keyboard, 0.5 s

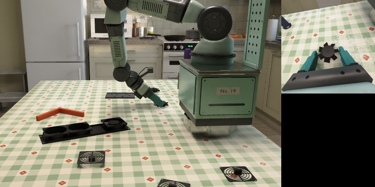R 88 378 1305, 75 65 15, 20 0 -98, 70. Camera 400, 0 25 97, 100 -1 0

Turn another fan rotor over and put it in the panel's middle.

> r6 j3 x3
